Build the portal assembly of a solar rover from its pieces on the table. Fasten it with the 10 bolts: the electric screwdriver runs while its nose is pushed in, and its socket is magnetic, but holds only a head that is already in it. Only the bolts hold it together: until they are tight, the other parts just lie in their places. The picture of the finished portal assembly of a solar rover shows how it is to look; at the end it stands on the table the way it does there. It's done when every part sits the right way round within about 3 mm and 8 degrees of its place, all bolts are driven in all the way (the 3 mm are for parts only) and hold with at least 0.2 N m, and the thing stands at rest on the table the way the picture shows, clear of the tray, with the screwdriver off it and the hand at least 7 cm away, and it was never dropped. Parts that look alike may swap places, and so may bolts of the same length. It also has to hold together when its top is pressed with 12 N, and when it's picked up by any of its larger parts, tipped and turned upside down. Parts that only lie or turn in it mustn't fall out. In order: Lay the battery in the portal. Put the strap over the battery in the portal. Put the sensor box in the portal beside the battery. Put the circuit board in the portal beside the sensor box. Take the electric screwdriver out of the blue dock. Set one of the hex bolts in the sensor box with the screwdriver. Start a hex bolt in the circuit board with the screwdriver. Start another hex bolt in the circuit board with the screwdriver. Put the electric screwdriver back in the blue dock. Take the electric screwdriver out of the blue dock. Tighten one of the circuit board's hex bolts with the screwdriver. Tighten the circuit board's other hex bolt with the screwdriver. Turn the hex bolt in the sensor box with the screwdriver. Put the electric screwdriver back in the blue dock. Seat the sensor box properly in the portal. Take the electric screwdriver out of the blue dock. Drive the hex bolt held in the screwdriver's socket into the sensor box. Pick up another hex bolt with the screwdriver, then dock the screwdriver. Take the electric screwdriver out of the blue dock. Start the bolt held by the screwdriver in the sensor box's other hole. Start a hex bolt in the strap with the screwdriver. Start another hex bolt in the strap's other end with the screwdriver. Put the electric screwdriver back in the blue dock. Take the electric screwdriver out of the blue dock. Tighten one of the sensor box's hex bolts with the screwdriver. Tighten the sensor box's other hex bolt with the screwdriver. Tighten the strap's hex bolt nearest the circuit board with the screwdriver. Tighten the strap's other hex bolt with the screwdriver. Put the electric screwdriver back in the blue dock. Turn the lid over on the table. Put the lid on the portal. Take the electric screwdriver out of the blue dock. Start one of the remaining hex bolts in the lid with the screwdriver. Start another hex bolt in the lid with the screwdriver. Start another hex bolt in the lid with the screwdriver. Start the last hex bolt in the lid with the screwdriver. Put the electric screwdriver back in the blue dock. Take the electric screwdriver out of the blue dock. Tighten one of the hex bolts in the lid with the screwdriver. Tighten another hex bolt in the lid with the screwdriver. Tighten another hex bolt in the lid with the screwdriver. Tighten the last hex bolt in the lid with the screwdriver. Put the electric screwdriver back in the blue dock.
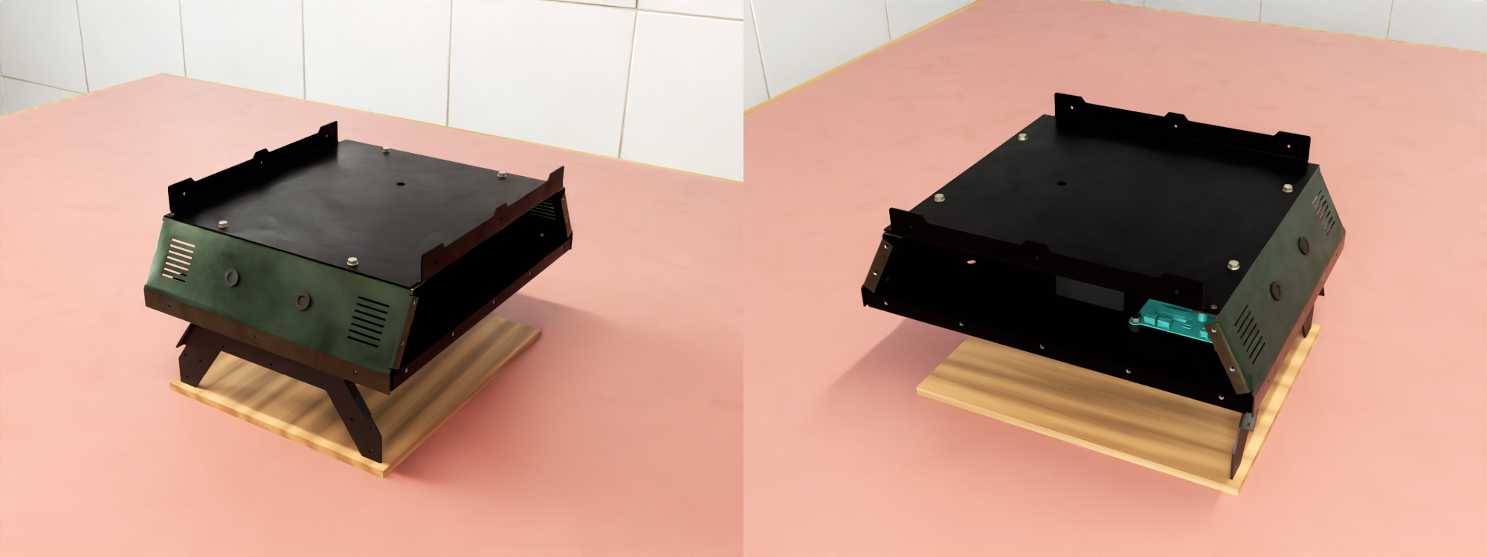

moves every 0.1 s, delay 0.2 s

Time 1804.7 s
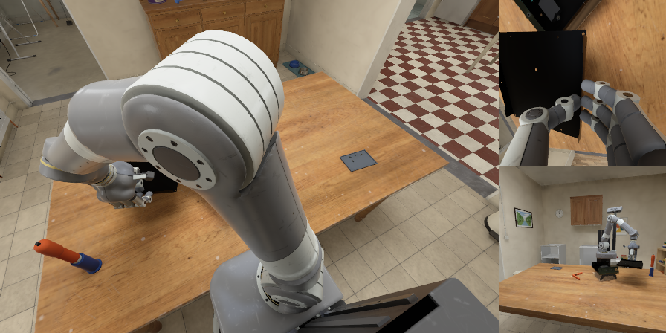C553 R414645335498596529505530405000t500486674i530506678m500506677r470506677e495529282

R544481512502518499500
R543483513502519498500
R543487513502519498500
R543493513502518499500
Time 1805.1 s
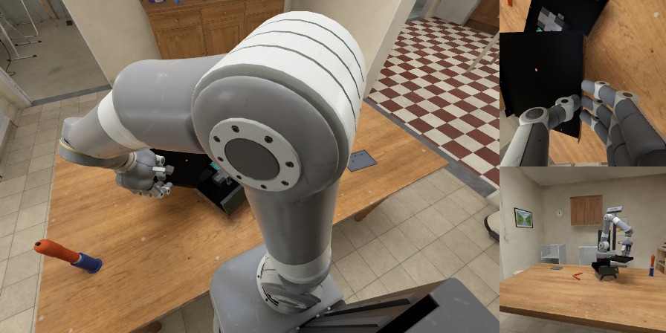C553 R433636339506595531479531407000t500486674i530506678m500506677r470506677e509526280

R542500513502518499500
R539510511501518498500
R536521510501516498500
R530525508502513498500
